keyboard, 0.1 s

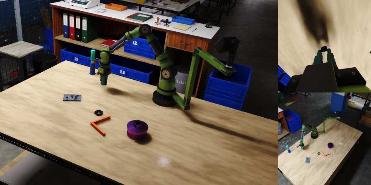R -158 900 1768, -1 100 4, -48 3 -87, 19. Camera 948, 5 47 88, 99 -10 0

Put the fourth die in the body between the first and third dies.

> d10 r6 s20 i1 e3 j1 x3
